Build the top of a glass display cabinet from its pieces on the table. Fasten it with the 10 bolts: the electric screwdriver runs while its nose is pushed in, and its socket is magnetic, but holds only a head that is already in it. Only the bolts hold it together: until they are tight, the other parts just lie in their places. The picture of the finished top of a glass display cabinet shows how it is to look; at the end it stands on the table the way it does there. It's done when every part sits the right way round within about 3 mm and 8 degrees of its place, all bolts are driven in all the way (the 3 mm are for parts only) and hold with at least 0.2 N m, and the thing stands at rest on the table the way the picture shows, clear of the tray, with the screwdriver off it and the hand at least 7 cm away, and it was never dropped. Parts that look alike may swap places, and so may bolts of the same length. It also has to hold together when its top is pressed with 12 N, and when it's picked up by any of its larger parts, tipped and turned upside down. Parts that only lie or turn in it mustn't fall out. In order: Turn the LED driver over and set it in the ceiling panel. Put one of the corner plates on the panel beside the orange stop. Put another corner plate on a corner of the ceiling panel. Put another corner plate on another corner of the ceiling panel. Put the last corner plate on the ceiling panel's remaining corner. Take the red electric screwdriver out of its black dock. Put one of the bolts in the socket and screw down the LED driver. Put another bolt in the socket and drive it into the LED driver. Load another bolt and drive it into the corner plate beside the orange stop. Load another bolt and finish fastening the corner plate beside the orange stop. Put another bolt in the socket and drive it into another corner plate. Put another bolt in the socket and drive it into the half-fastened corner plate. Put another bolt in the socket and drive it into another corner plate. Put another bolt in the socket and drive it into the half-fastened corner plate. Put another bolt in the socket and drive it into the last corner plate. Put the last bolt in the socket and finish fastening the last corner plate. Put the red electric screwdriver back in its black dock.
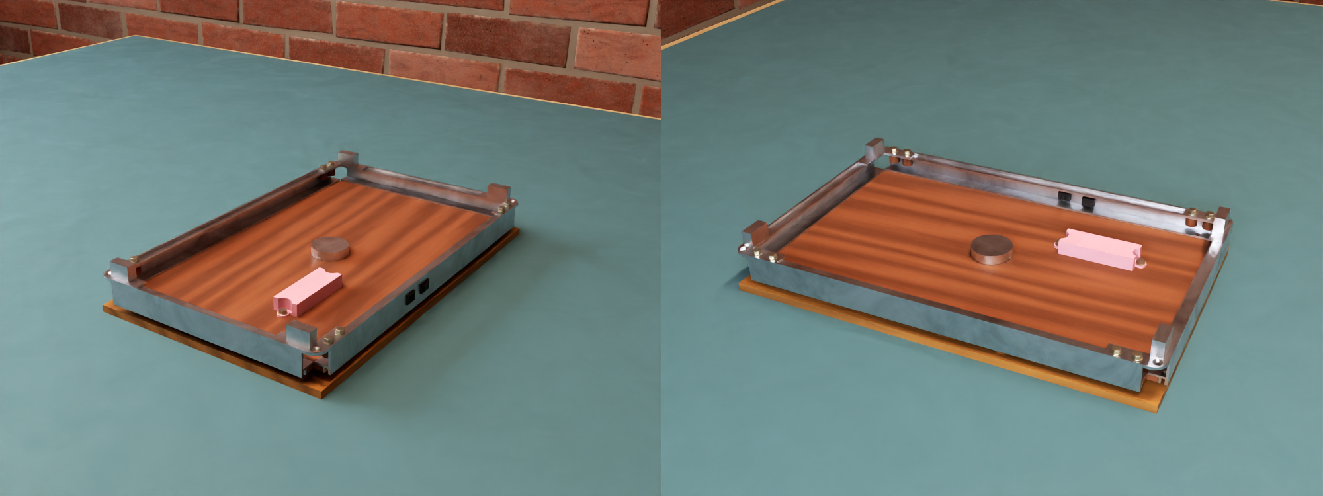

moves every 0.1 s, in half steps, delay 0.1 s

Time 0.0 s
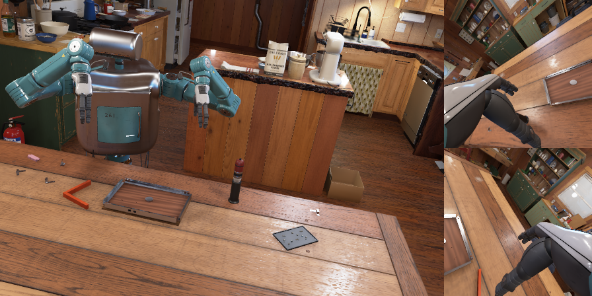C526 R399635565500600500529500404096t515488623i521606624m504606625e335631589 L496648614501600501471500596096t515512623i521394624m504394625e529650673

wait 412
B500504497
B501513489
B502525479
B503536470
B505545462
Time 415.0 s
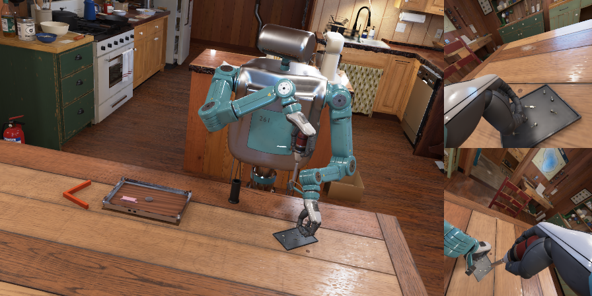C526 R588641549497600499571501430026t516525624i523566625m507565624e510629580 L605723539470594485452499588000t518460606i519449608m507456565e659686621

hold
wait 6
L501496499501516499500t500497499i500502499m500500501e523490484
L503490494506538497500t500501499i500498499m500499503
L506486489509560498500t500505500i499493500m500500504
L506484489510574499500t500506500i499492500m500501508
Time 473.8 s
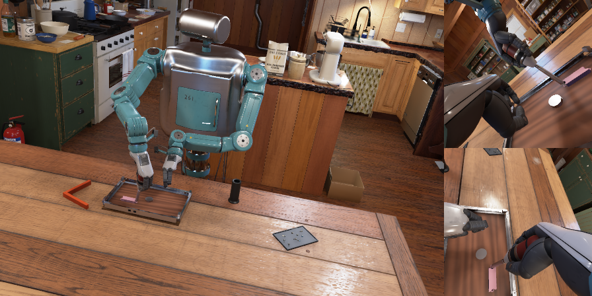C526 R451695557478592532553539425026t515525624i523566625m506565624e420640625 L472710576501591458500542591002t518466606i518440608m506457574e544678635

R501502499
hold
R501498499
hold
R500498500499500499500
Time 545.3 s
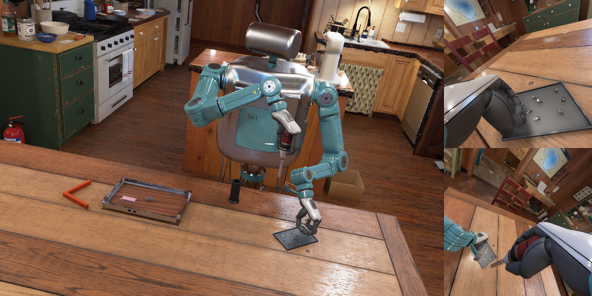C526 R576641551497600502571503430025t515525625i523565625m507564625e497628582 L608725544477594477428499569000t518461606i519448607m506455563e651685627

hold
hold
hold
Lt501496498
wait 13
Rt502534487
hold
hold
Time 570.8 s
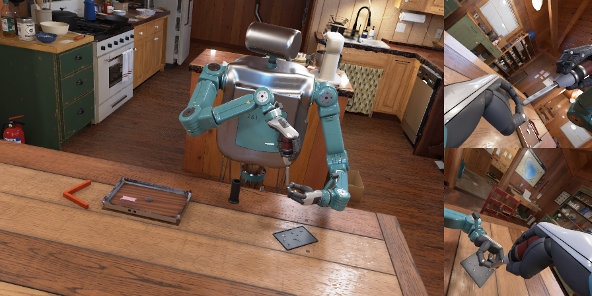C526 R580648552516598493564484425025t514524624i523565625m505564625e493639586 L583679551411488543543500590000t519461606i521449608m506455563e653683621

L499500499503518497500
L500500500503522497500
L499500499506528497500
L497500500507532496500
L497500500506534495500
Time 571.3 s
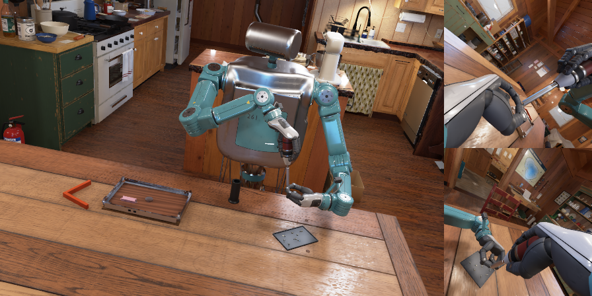C526 R580648552516598493564484425025t514524624i523565625m505564625e493639586 L584679552419487558559496581000t519461606i521449608m506455563e653680613

L499500499506534495500
L497502497507534496500
L497502500506534497500
Rt504534487 L497500500504534496500
L499498499506534495500
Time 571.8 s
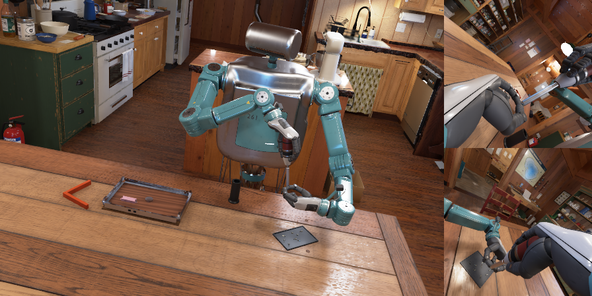C526 R580648552516598492564484425025t514524624i523565625m505564625e493640586 L584680552443485581582490556000t519461606i521449607m506455563e646673594

L499498499506534495500
hold
L500498500500502500500
L501498501496486501500t501494496
L501498501494474503500
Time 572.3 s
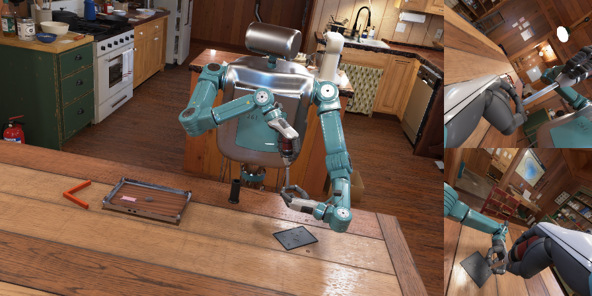C526 R580648552516598492564484425025t514524624i523565625m505564625e493639586 L584679552458483589590486540000t519461606i521449607m506455563e641668587

Rt503534487 L501498501494476503500
hold
Li499504498
hold
hold
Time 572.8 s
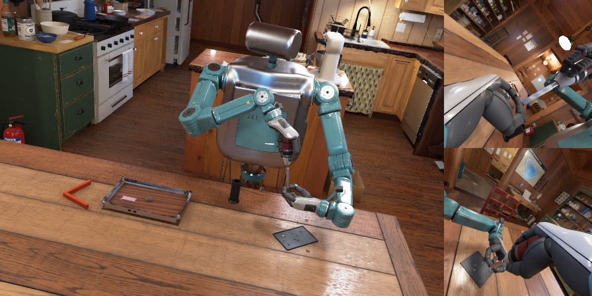C526 R580648552516598493564484425025t514524624i523565625m505564625e493639586 L584679552446486583584489553000t519461606i519449607m506455563e646673594

Li501503499
hold
hold
Li500504498
hold
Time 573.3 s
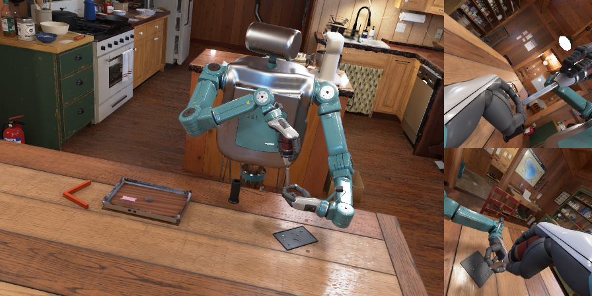C526 R580648552516598493564484425025t514524624i523565625m505564625e493639586 L584679552446486583584489553000t519461606i520449608m506455563e646673594

hold
hold
hold
hold
hold
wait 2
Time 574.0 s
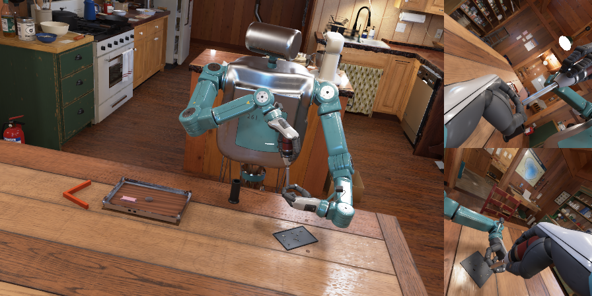C526 R580648552516598493564484425025t514524624i523565625m505564625e493639586 L584679552446486583584489553000t519461606i519449608m506455563e646673594

hold
L500500500499500499500i501503499
L501498499489502494500t500495497
L500498497481502488500
L500500497479502486500t500496497
L501504499483502491500
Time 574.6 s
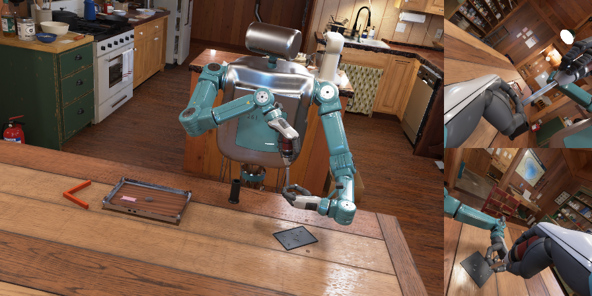C526 R580648552516598493564484425025t514524624i523565625m505564625e493640586 L584679552446496584584489553000t519460606i520449608m506455563e647672593

L503508500i500503498
L501512499m500500501
L501516499
L503514500
L503508500t500497499
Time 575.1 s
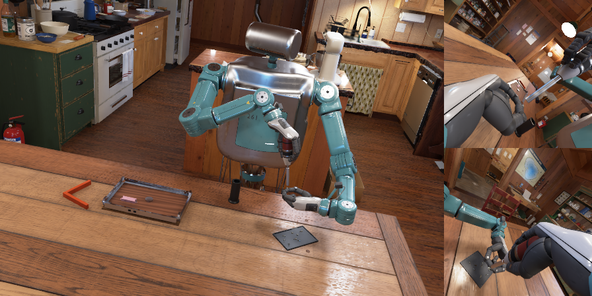C526 R580648552516598492564484425025t514524624i523565625m505564625e493640586 L585682552447502585584489553000t519460605i519448608m506455563e647671592

hold
Li500503498
Lt499498499
Lm500501501
hold
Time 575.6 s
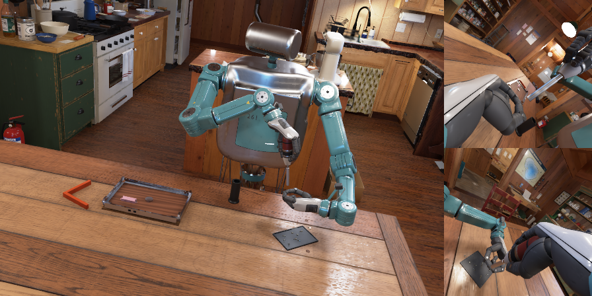C526 R580648552516598492564484425025t514524624i523565625m505564625e493640586 L585683552447502585584489553000t518459605i519449608m506455563e647671592

Li501503498
hold
hold
hold
hold
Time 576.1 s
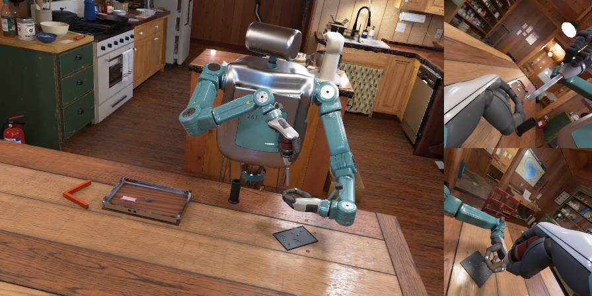C526 R580648552516598492564484425025t514524624i523565625m505564625e493640586 L585683552447502585584489553000t518459605i520449608m506456564e647671592

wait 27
Ri499484494
hold
hold
hold
Rm500487495
hold
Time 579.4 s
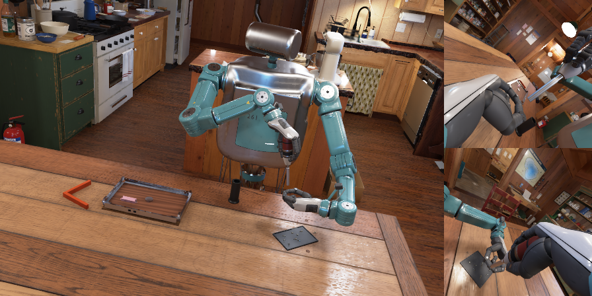C526 R580648552516598492564484425025t514524624i524564625m506564625e493640586 L585683552447502585584489553000t518459605i520449608m506456564e647671592

hold
Ri497485495
Rt503533488
hold
hold
Rt504533488
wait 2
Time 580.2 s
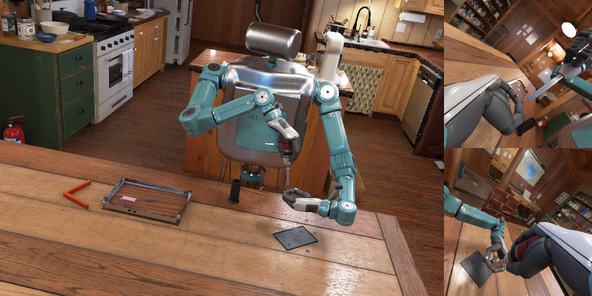C526 R580648552516598492564484425025t514524624i524564625m506564626e493640586 L585683552447502585584489553000t518459605i520449608m506456564e647671592

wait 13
Rt504533488
hold
hold
hold
hold
hold
Rt505533488
hold
hold
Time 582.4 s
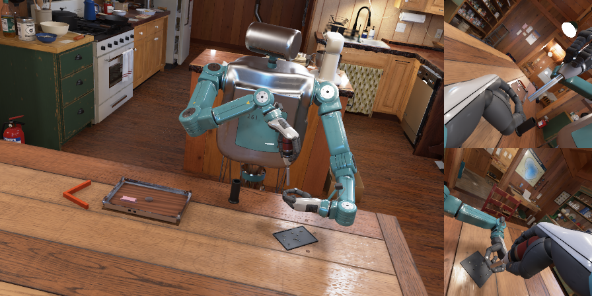C526 R580648552516598492564484425025t515524625i524565625m506564626e493640586 L585683552447502585584489553000t518459605i520449608m506456564e647671592

hold
hold
Rt503532488
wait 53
Rt502532489
hold
hold
hold
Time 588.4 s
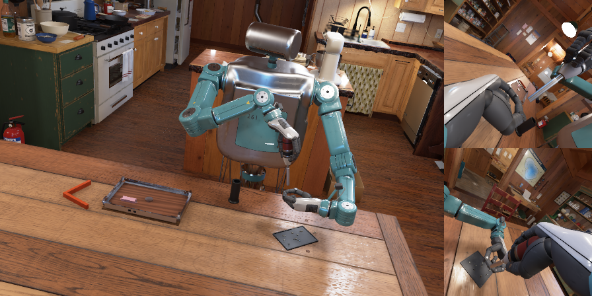C526 R580648552516598492564484425025t515524625i524564625m506564626e493640586 L585683552447502585584489553000t518459605i520449608m506456564e647671592

Rt503532488
hold
hold
Rt503533488
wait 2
R494490500502496509500 L509502486496500498500
R489478499505492520500 L523504469487504498500
R486468499506490524500 L533512465471510494500
R483464499506490522500 L535520473454516491500
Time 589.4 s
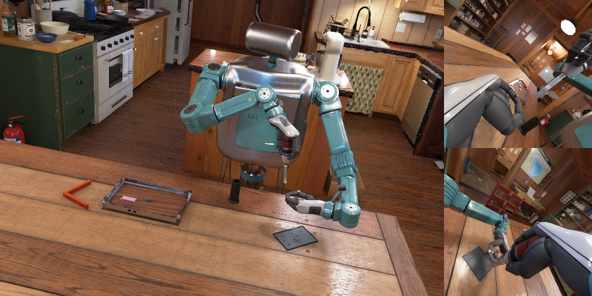C526 R578646552507600495567492427025t515524625i524565625m506564626e494636585 L588684547448508585585492552000t518459605i520449608m506456564e646668588

R487472501504492513500 L536534486437524487500
R493486501i497484494 L540546496426532484500
L545558502423540483500e526480493
L552566504426542484500
Rt504534487 L556572506434542487500
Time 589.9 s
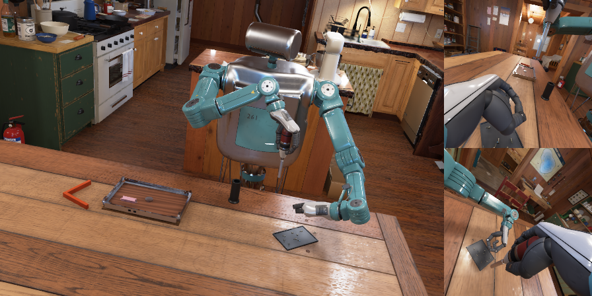C526 R575642552499600497571499430025t515524625i524565625m506564626e496629583 L600698545476563573596505527000t518459605i520449608m506456564e648660581

R500498500 L558574507442540490500
L552570507454536493500
Rm500486494 L546566507462530494500
L539558505469526496500
L532548506476522497500
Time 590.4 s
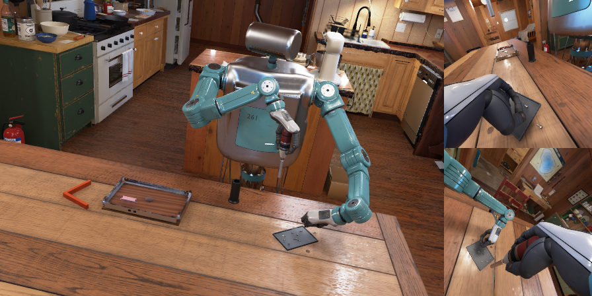C526 R575642552499600497571498430025t515524625i524565625m507564626e495629583 L615718545501591542600503493000t518459605i520449608m506456564e655661585

Rm499487494 L521530505486512499500
L508512503494504500500
hold
hold
hold
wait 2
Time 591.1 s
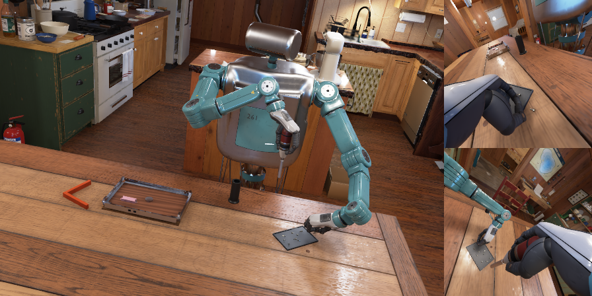C526 R575642552499600497571498430025t515524625i524565625m507564625e495629583 L619723546504594533599501485000t518459605i520449608m506456564e657663588

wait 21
Rm499486494
hold
hold
hold
Rt504535487m500486494
hold
hold
hold
Rt504534487
hold
hold
hold
hold
hold
hold
hold
hold
hold
L501502501500502500500
L503506506500506500500
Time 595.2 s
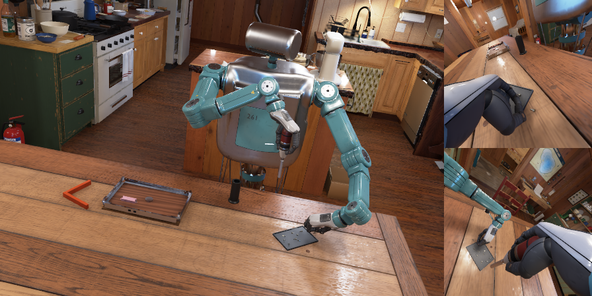C526 R575642552499600497571498430025t515524625i524565625m507564625e495629583 L619723546504594533599501485000t518459605i520449608m506456564e657663588

L502508509500510500500
L502508509500510500500
L502508509500508500500
L501508507500506500500
L501508504500506500500
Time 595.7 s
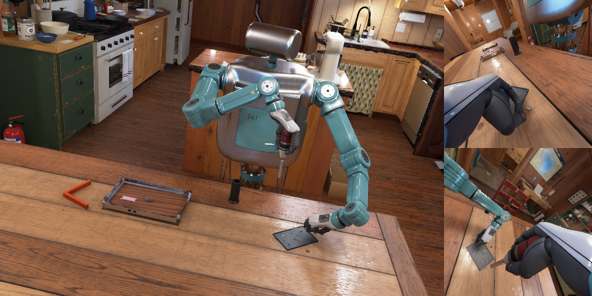C526 R575642552499600497571499430025t515524625i524565625m507564625e495629583 L620726548507594533597501477000t518459605i520449608m506456564e656663588

L501508501
L501506501
L500506500
L500504500
L500504500
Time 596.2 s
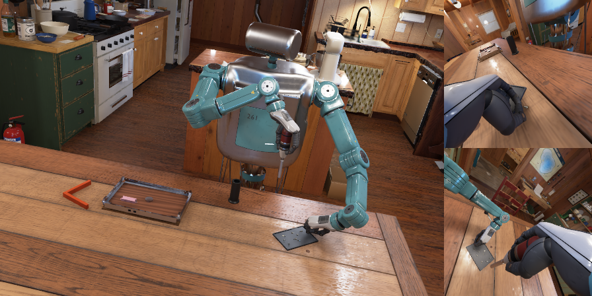C526 R575642552499600497571498430025t515524625i524565625m507564625e495629583 L620727548507594533597501476000t518459605i520449608m506456564e655663587

L500504500
hold
L499502501
L499504501
L500504500
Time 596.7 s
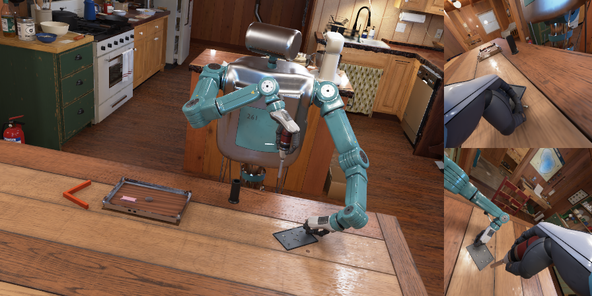C526 R575642552499600497571498430025t515524625i524565625m507564625e495629583 L620728548507594533597501475000t518459605i520449607m506456564e654663587

L500500500
hold
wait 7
L503502506
L505502514
L505502520
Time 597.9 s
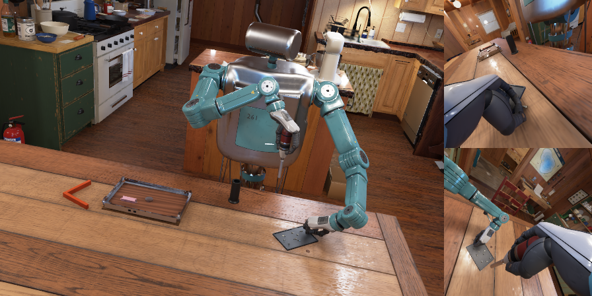C526 R575642552499600497571498430025t515524625i524565625m507564625e495629583 L620728550507594533597501475000t518459605i520449607m506456564e656664588

L505500520
L505500520
L505500520
L505502520
Ri498485495 L506500519
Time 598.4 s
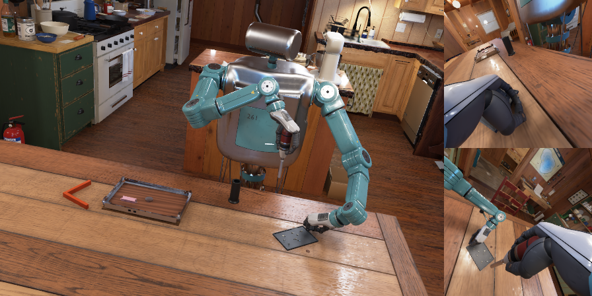C526 R575642552499600497571498430025t515524625i524565625m507564625e495629583 L621728554507594533597501476000t518459605i520449607m506456564e659665592

L506502519
L506502519
Rm499487494
L500498500
L497488479t500499500i500500499m500500502
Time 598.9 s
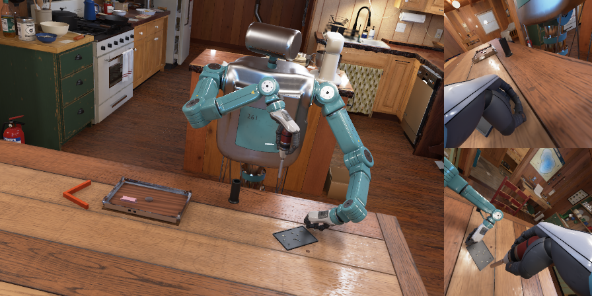C526 R575642552499600497571498430025t515524625i524565625m506564625e495629583 L622728558507594533597501476000t518459605i520449607m506456564e663666596

L494480460t500504501i499495500m500500506
L490480450500502497500t500506501i499492500m500502508
L490486453499502496500i499492500m500501507
L493490471499502496500t500504501m500500505
L496494490m500499502
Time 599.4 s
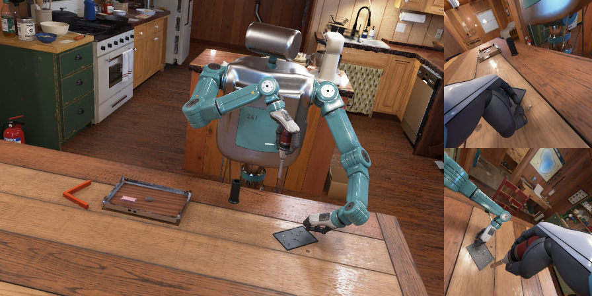C526 R575642552499600497571499430025t515524625i524565625m506564625e495629583 L621724548509594533597500475000t518464606i519441607m506457573e656663588

hold
L500498500
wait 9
Ri497484494
hold
hold
